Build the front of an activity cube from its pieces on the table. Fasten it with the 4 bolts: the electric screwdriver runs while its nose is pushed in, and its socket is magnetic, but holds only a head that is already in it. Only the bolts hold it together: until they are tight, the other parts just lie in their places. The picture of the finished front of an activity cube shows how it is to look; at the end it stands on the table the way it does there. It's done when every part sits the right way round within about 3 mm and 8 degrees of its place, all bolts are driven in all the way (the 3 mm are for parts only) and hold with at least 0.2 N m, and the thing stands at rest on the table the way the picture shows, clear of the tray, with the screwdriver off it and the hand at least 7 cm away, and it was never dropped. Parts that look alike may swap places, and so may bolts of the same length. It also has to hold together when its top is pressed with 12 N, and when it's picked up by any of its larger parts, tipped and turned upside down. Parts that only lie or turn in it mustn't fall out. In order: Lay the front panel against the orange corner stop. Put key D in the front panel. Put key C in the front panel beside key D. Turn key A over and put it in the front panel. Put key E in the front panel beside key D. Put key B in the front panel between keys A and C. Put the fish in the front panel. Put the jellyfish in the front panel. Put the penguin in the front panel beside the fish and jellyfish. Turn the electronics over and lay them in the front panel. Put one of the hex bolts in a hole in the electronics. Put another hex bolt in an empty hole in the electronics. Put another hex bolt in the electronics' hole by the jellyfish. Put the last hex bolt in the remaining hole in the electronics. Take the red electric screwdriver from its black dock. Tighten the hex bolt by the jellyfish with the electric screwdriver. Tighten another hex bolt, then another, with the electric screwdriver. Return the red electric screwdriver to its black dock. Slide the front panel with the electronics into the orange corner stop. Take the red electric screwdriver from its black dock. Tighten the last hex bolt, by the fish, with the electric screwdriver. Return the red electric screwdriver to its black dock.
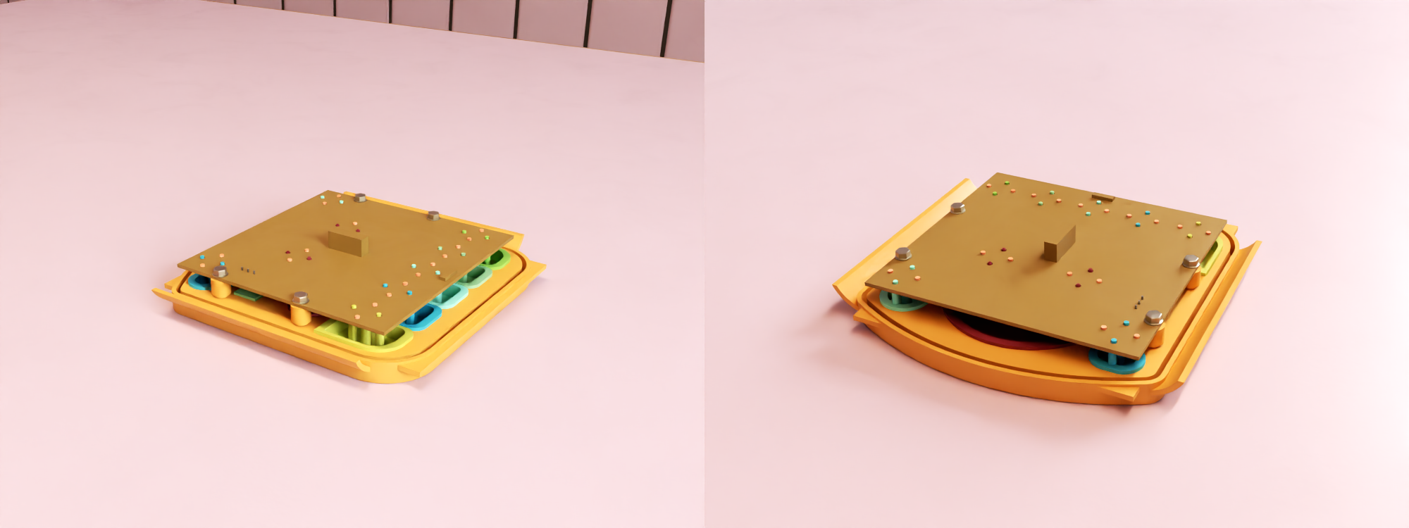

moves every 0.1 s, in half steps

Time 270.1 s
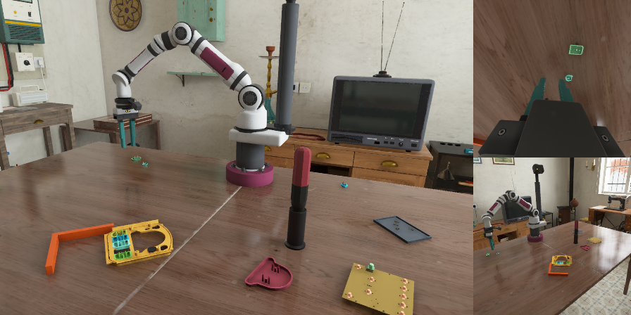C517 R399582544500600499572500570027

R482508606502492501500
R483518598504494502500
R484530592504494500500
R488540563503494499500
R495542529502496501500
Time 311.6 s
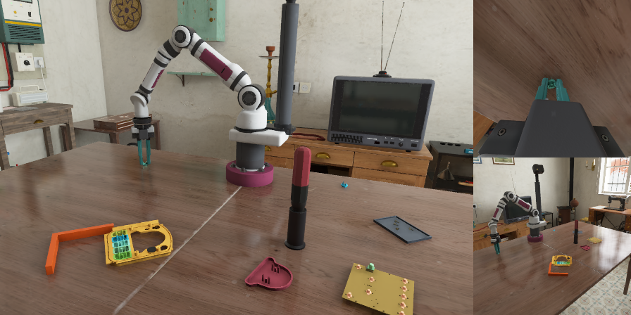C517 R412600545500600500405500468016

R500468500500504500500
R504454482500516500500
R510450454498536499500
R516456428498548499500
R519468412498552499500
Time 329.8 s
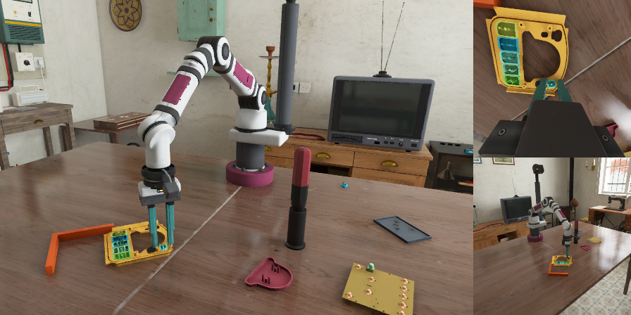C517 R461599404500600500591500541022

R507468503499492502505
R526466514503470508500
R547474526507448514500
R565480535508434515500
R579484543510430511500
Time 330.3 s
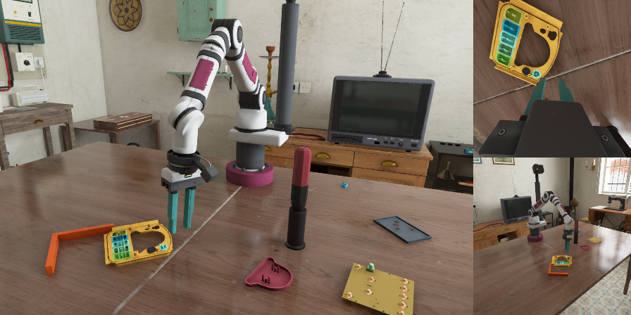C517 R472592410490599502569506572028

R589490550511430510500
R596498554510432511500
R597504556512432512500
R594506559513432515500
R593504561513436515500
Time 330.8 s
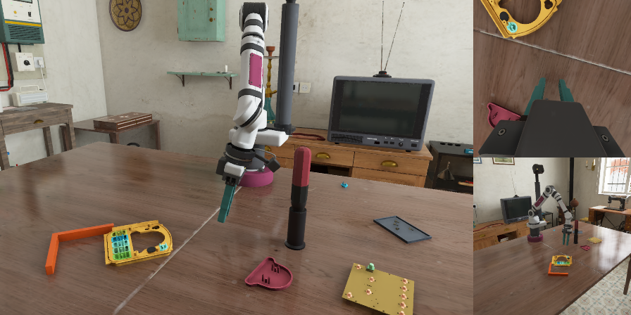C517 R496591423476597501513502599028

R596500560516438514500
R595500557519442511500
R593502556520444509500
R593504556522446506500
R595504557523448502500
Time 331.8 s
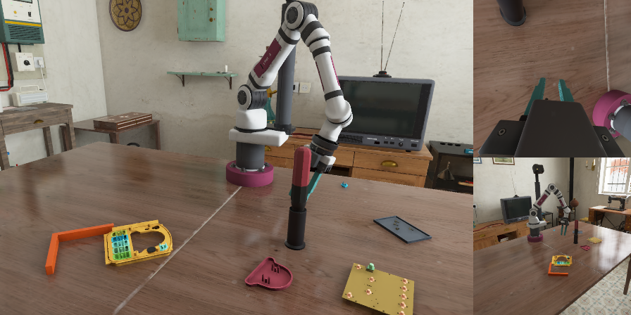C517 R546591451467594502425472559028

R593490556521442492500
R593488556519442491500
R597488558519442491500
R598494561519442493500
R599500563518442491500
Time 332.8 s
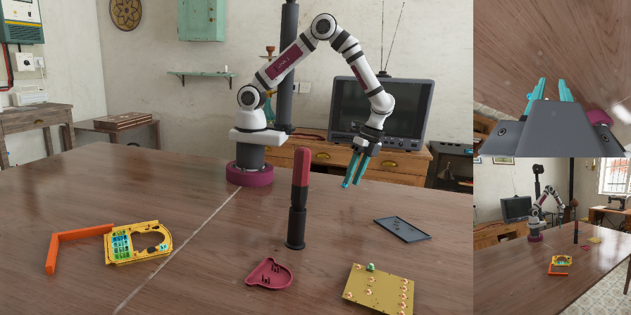C517 R593592483477597500414480453028

R551480581515434478500
R533454572508440473500
R518448552505456474500
R507466528505478485500
R503488508
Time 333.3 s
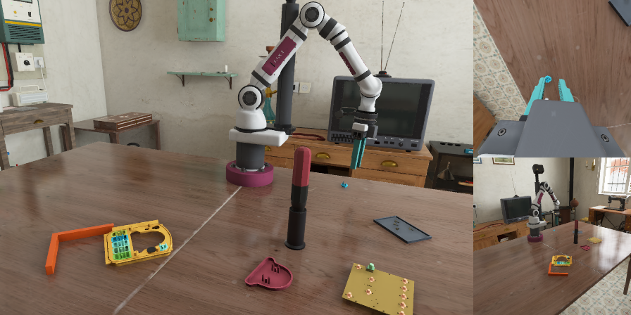C517 R599583496495600500436496423028

hold
R500500500500500500500
hold
hold
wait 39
R500504504500496500500
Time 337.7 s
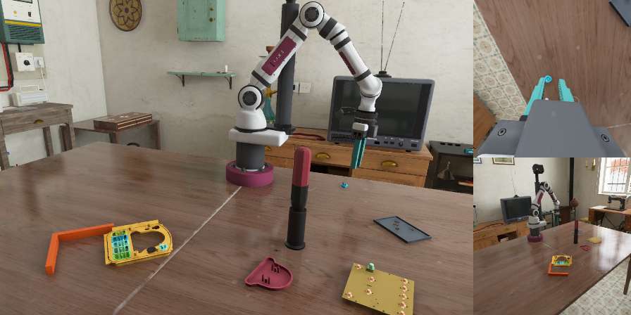C517 R599583496495600500436497423028

R501514507502494501500
R511534505504494506500
R516542503505494509500
R507522503503496503500
R497490503500498496500
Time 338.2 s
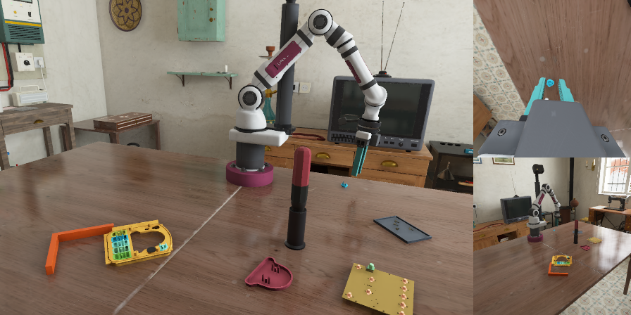C517 R601589497491600502440496420028

R489464504499498488500
R490468502498498490500
hold
R500498500
hold
hold
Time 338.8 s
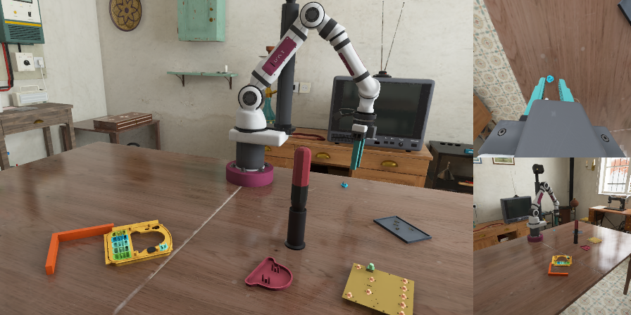C517 R600584498497600501441499420028

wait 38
R500502500
R498508499501500503500
R500518500502500505500
R510536498501500507500
R513536495501500507500
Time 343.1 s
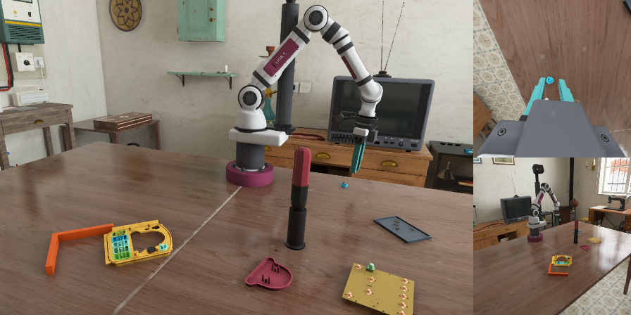C517 R601588497493600502441497420028

R499488497499500497500
R487456500499500488500
R488466501
hold
hold
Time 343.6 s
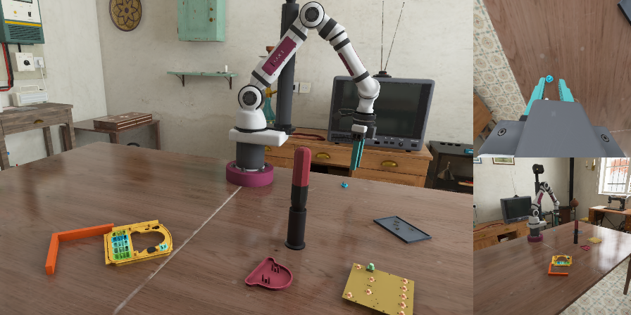C517 R599584497497600501441499420028

hold
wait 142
R499504502500506500500
R499508502500512500500
R499510502500522500500
R497512503498530499500
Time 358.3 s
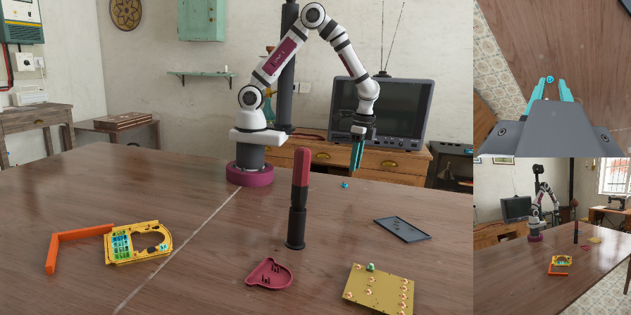C517 R599585497497600501434499425028

R496510505498536499500
R498508504500538500500
R498508504500538500500
R497508503500538500500
R497508503500538500500
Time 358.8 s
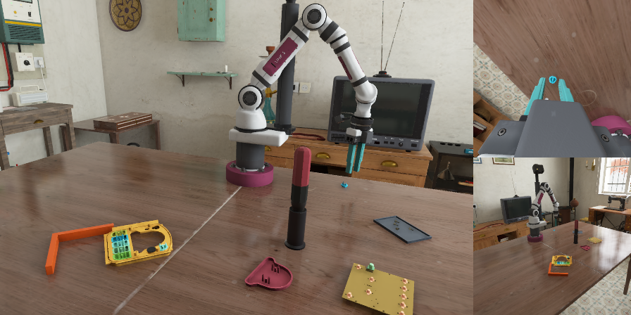C517 R598588498497600501413498451028

R497506503500540500500
R497506503500540500500
R497506503498538499500
R496506505498538499500
R497506505500538500500
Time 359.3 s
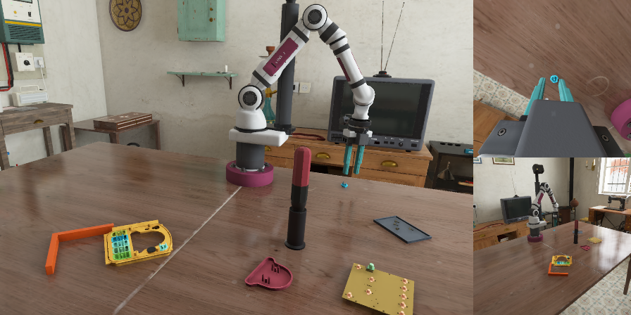C517 R597590499498600501401498485028

R498506504500538500500
R497508503500538500500
R495508502500538500500
R495506502500540500500
R497504503500540500500
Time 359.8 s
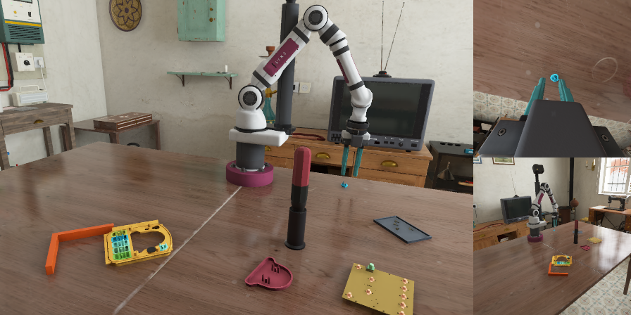C517 R597591500498600501401498517028

R497504503498538499500
R497506503498538499500
R497506505501538498500
R496506505501538498500
R497506503500538500500
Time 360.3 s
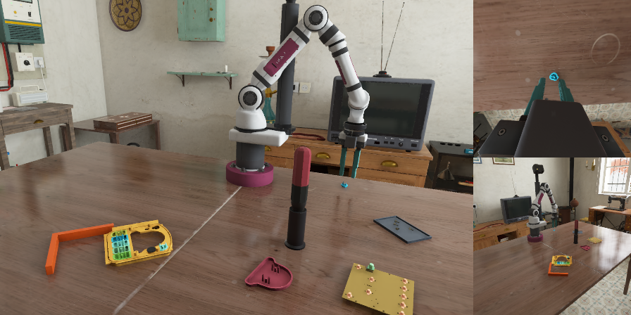C517 R595593501499600501415499553028

R497508501500538500500
R497508501500538500500
R497508503500540500500
R497508503498538499500
R497508503498538499500
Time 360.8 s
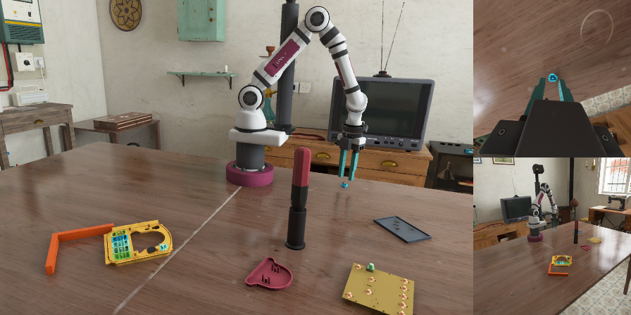C517 R595595502499600501437499577028

R494510504500536500500
R497516503500526500500
R497520501500512500500
R500520500500504500500
R501516498
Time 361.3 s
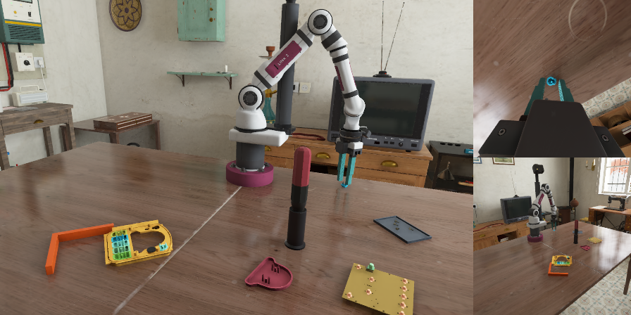C517 R594599502499600500456499590028

R502510501
R502504501
hold
hold
R498500499500500500485
hold
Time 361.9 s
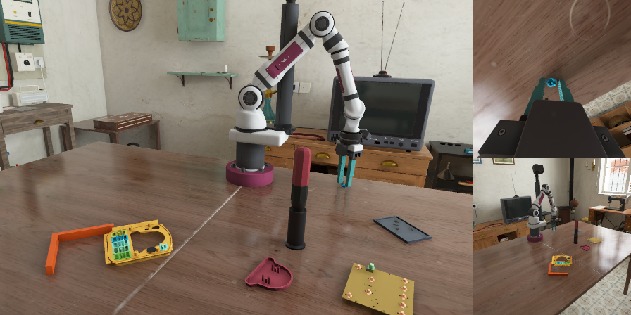C517 R594601502499600500456499590028

hold
hold
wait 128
R500500500500500500514
R500500500500500500506
hold
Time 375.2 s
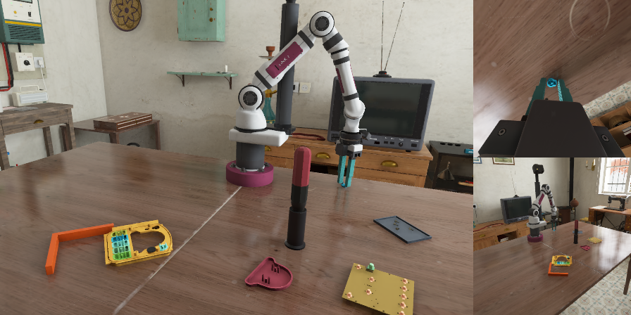C517 R594601502499600500456499590025

hold
hold
R498500499
hold
R498500499
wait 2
R500500500500500500491
hold
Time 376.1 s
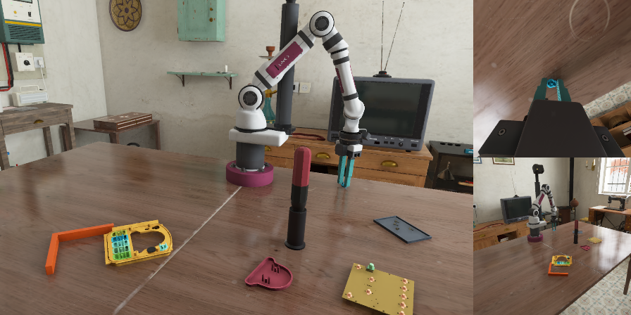C517 R594601502499600500456499590020

hold
hold
hold
R500500500500500500496
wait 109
R498486499
R495470496499498502500
R492462470502490505500
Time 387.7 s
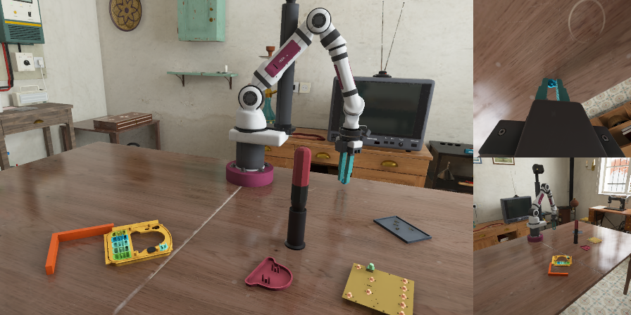C517 R593597501499600500455499589016

R485464438506482511500
R472470414505476513500
R459478404505474513500
R446484402504474511500
R437488403504474511500
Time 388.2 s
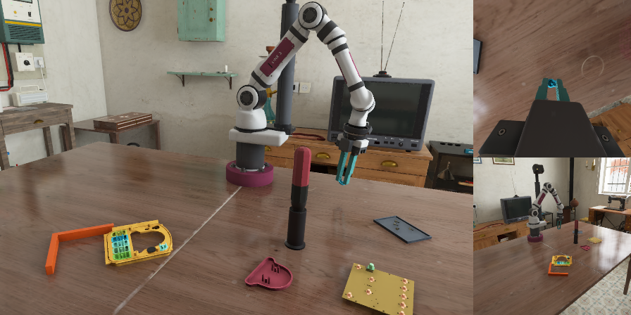C517 R583590479490599506437489577016

R430492408504472511500
R424496412504470511500
R421496415505470509500
R417494417506470507500
R412492424505468504500
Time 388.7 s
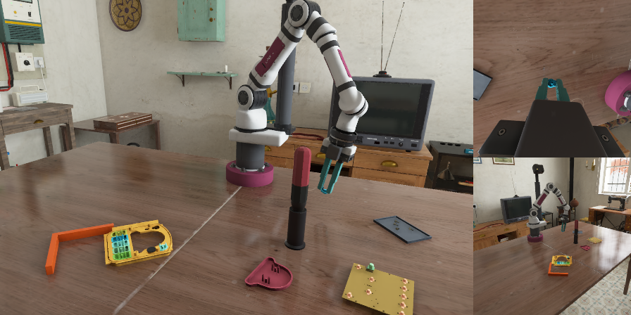C517 R562588457483598510420481557016

R408490428505468504500
R404494436503468503500
R402498441504468502500
R398498444504468502500
R397496446502470501500
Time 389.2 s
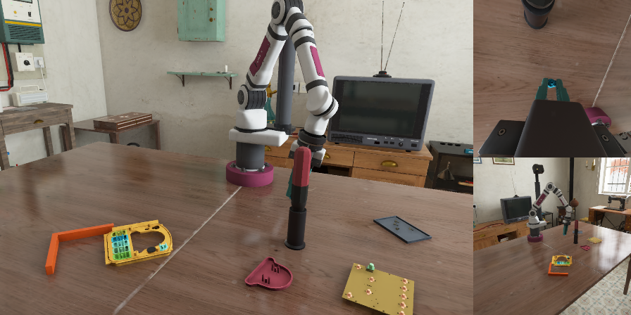C517 R537587442482598509407480532016

R396494448503470499500
R397494452503470499500
R395494456501470498500
R394496457500470496500
R392500463500470496500
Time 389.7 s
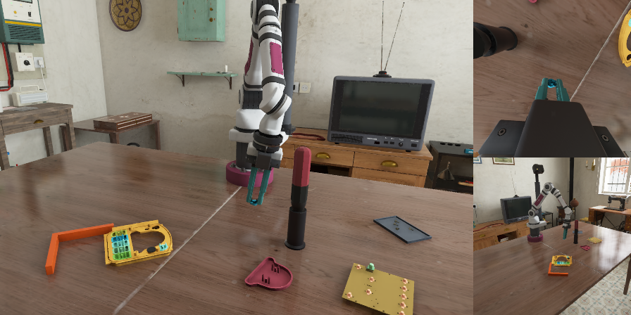C517 R513585432486599508402485509016

R388504466500472496500
R388504470500472496500
R388504475500474496500
R387504476497474497500
R388506479497476497500
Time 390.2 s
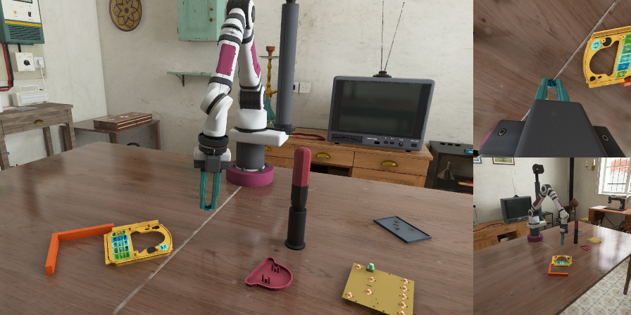C517 R481586425492600504402493482016

R387508483497476497500
R388512485498478495500
R392522490496478494500
R401528494496478494500
R431534497495482496500
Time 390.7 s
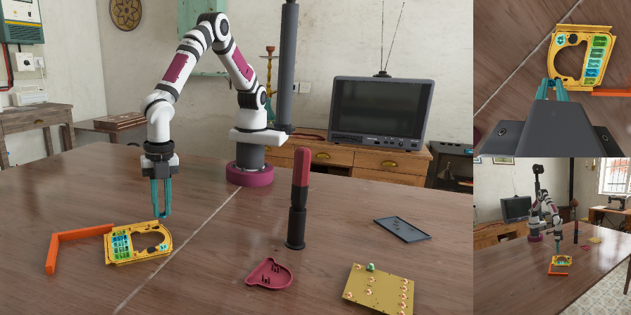C517 R455591422499600501407500464016

R465534499496488498500
R487524500
hold
hold
R500500500500498500500
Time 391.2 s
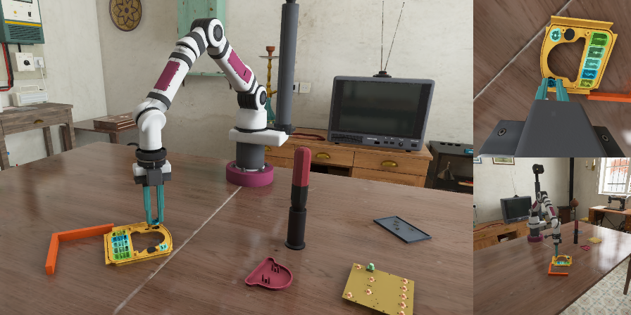C517 R452595422500600499408499460016

hold
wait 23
R503502499
R503504499
R504506500
R504508500
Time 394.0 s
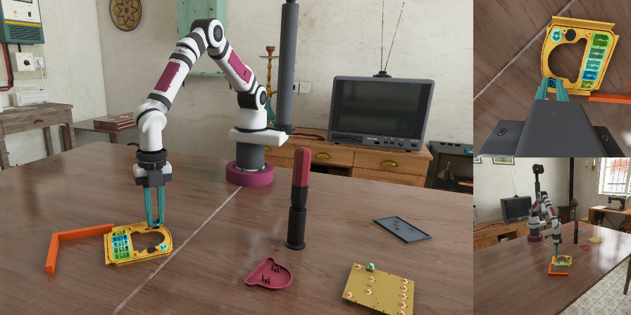C517 R453596422500600500409500460016

R503508499
R500508500
R497508501
R497506501
R500506500
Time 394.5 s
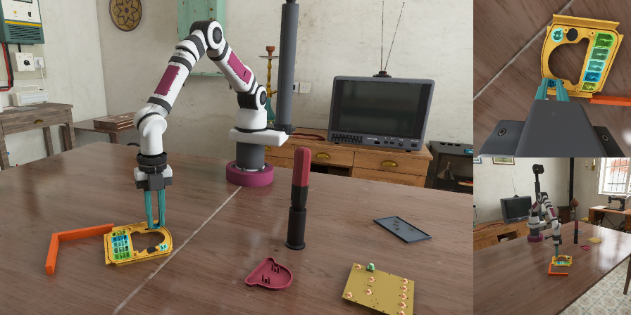C517 R453598422500600500409500460016

R500506500
R500508500
hold
hold
R501504498500500500514
